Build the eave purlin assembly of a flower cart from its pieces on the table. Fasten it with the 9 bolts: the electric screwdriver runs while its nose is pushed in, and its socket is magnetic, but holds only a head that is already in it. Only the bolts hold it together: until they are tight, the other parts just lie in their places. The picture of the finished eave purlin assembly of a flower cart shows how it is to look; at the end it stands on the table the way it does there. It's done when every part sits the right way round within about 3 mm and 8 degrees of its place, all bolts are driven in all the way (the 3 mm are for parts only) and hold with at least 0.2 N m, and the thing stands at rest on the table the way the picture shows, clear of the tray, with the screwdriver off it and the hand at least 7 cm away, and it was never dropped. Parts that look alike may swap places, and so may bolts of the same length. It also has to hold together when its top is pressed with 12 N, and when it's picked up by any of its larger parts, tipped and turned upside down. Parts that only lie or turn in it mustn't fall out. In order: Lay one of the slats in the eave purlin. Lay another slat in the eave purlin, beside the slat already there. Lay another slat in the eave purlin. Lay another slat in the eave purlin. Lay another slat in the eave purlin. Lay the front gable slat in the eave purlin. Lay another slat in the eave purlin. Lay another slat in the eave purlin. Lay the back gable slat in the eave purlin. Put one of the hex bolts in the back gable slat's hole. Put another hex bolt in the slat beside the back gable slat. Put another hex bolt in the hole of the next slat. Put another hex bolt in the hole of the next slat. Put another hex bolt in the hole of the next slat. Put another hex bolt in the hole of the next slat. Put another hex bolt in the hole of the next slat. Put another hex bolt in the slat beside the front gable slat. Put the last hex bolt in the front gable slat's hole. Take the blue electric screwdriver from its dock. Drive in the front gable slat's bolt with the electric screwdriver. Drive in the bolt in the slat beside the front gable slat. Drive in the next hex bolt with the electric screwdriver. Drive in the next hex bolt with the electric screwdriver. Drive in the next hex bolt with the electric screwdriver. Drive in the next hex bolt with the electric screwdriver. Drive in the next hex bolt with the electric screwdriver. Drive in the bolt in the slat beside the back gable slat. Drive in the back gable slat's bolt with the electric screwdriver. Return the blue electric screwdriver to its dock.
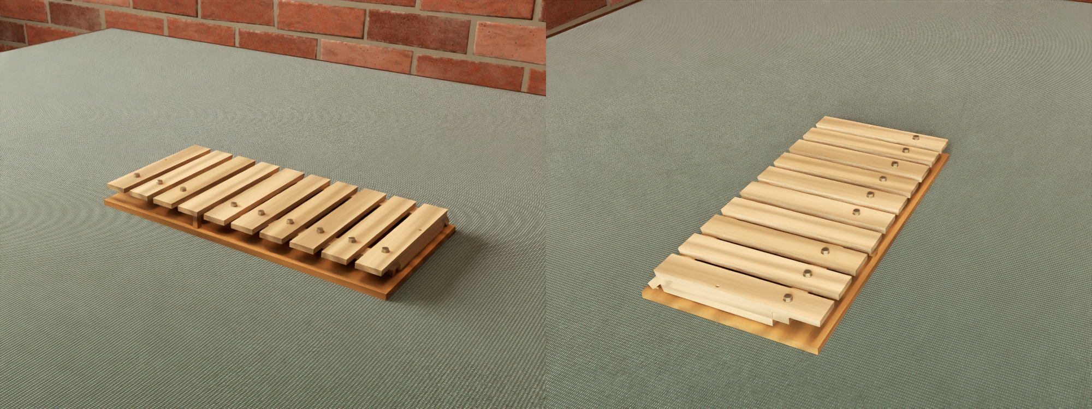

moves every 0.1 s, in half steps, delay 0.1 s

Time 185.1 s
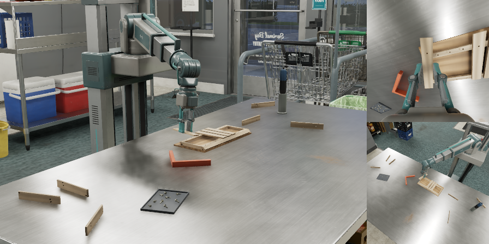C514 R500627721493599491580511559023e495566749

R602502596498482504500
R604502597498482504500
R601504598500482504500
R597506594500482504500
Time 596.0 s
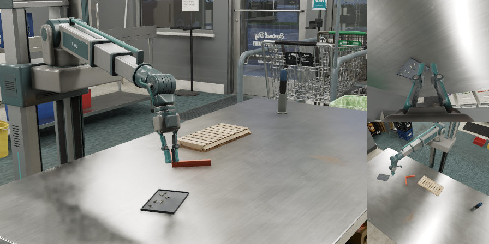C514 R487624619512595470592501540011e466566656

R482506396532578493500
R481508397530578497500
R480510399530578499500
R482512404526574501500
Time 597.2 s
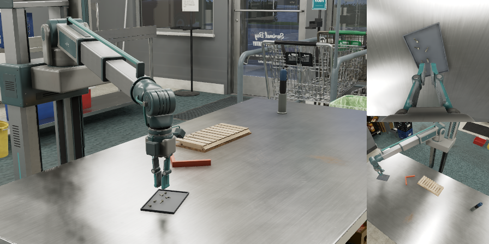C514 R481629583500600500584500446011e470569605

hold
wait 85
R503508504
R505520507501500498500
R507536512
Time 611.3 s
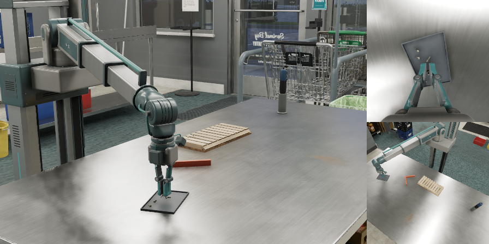C514 R483636588501600498588498453006e470575609

R521470595473428496500
R521478599471424499500
R518486600470422501500
R518488604470422503500
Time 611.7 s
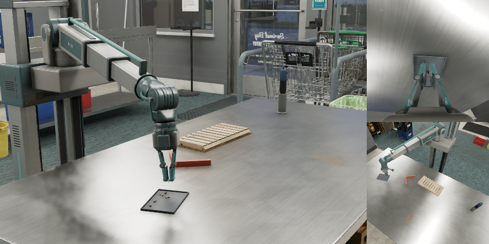C514 R486631603506599485599493491006e470570629

R517490606468422507500
R519490607466424510500
R519490607465424512500
R522490606464426514500
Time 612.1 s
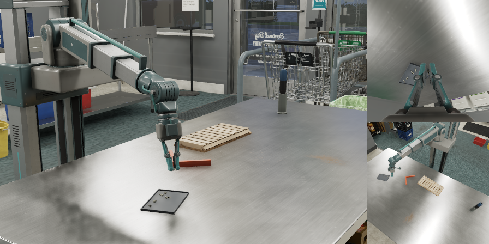C514 R489629620512595471594499535006e468570653

R521490608464426516500
R519490607462428519500
R517494606460430523500
R519496607461430525500
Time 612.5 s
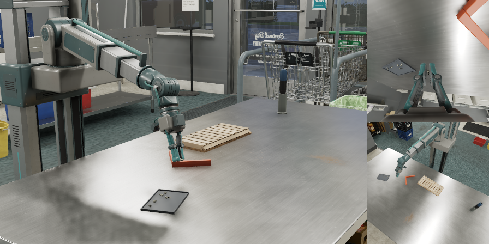C514 R492628637517589458571518568006e466571676

R519498607460432527500
R519498607459434529500
R516496608457436533500
R516494608457438534500
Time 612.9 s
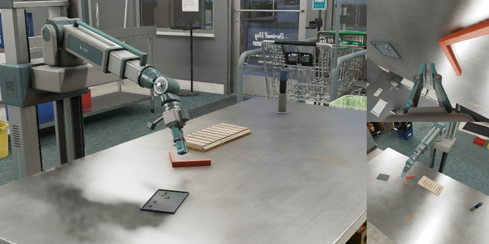C514 R495627654522581446538544581006e465573698

R518494609456438536500
R522492606455440538500
R523494604454442540500
R519496603452446543500
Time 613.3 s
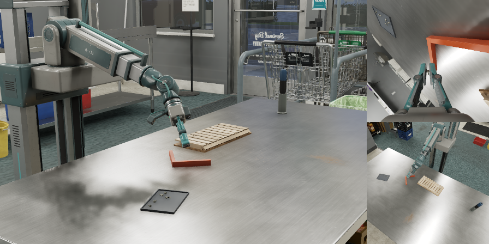C514 R498626672527571435499568574006e463576719

R516500604451448545500
R516500605452450548500
R516500604452452548500
R519502603451456550500
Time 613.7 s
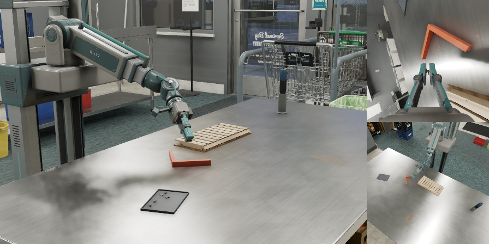C514 R501626689530559426461579547006e463581737

R517502602450458552500
R517504602448460552500
R516502605449462555500
R517500606449466555500
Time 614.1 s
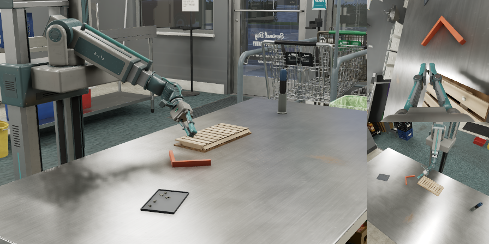C514 R504626705534546418432572513006e463587754

R516500608448468557500
R518504604448472557500
R517508602448474557500
R518510596451478554500
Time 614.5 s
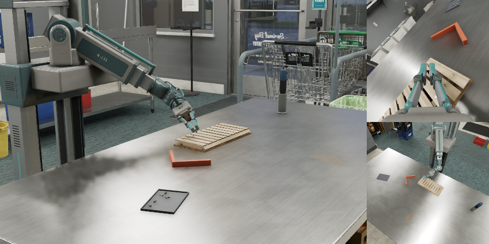C514 R507626723536533413413546481006e465593771

R516512586457482548500
R513514573463488540500
R510516556472492531500
R508516537481496522500
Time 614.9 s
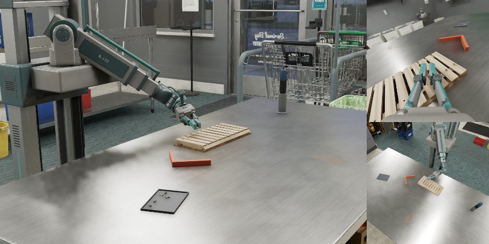C514 R509628736538521410408516465006e467601784

R507514521
hold
R503504504499500502500
hold
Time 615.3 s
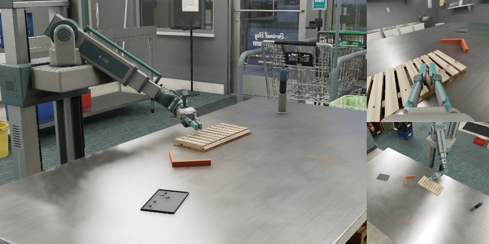C514 R510630740538518409407507463006e469606789

R500500500
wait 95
R500504500
R500506500
R498510499
R498510499
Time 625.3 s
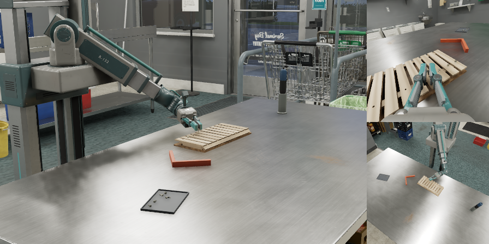C514 R510631740538518409407507463006e469606789

R498510499
hold
R500506500
R500504500
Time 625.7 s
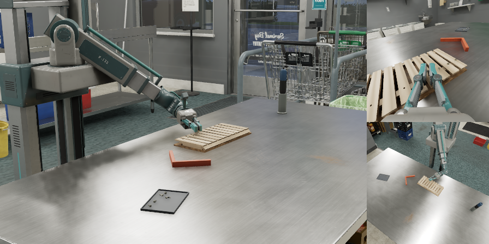C514 R510632740538518409407507463006e469607789

R500506500
R500506500
R500506500
R500506500
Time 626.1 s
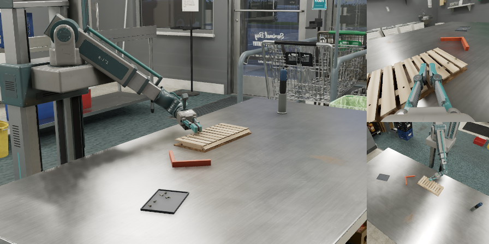C514 R510633740538518409407507463006e469608789

R500506500
R502506501
hold
R502504501500500500515
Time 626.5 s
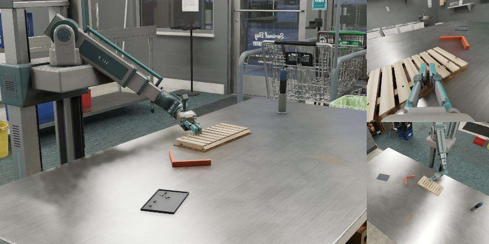C514 R510634740538518409407507463006e469609789

R500502500500498500508
hold
hold
hold
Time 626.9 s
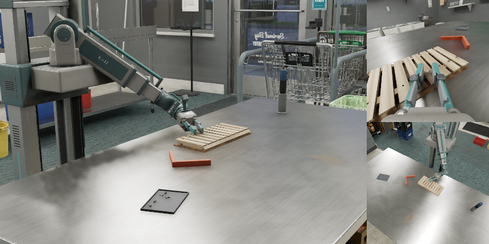C514 R510635740538518409407507463018e469609789

hold
hold
hold
hold
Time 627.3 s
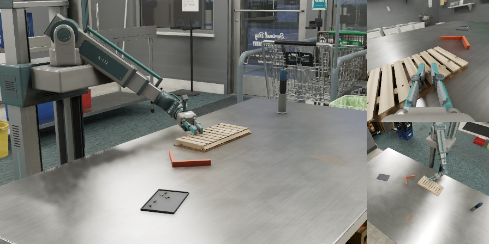C514 R510635740538518409408507462014e469609789

hold
hold
hold
hold
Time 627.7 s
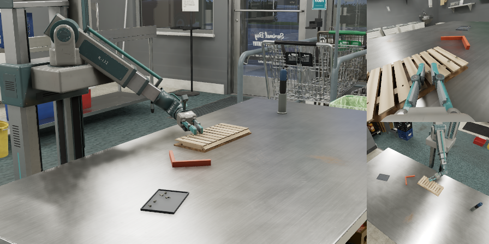C514 R510635740538518409408507462014e468609789

hold
hold
hold
hold
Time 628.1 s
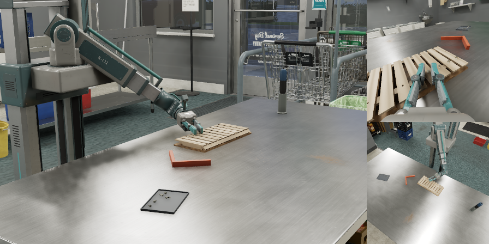C514 R510635740538518409408507462014e468609789

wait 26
R500498500
R501488498
R501474494502500501500
R493462468509502500500
R485458435518502500500
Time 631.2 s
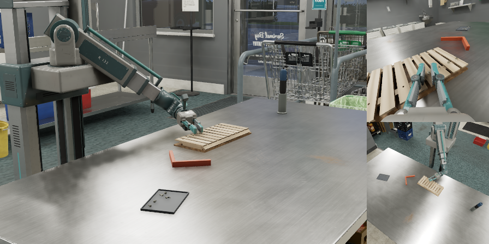C514 R510633740538518409408506462014e468608788

R478462403527504500500
R477468382533504501500
R473476371536504500500
R473480364538504500500
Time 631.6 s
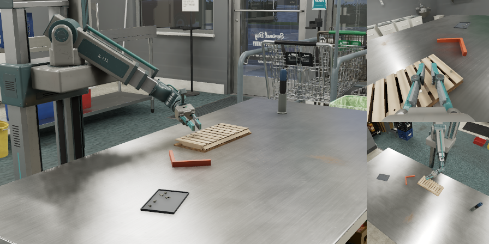C514 R508627727536529411407511465014e466597777

R469486363538506500500
R465490361538506500497
R465494361538508500507
R467496362538508500500
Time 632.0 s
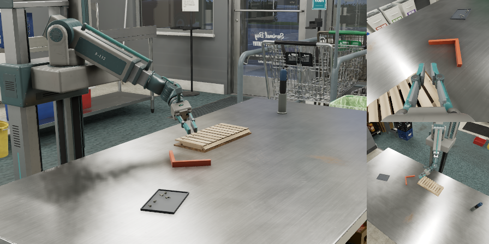C514 R503624705534547418406517471014e462586756

R471496359538508500500
R473496358537510502500
R472496355537510502500
R471498355536510504500
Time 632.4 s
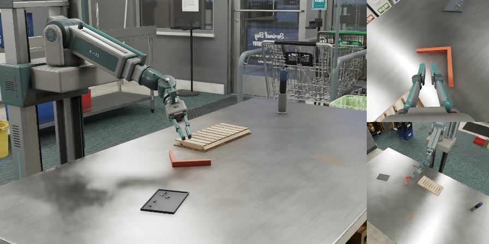C514 R498624683530564429405522479011e460578733

R470496356536510504500
R472494357536512504500
R471494359536512504500
R470498361535512506500
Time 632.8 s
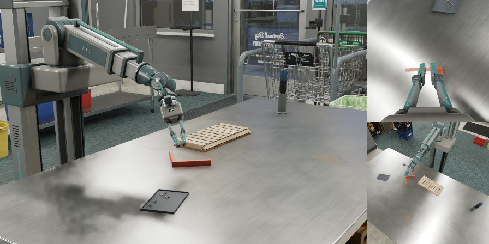C514 R493623659524578442403523490011e461572708

R467500362535512506500
R467502362535514506500
R467502362534514508500
R467506362534514508500
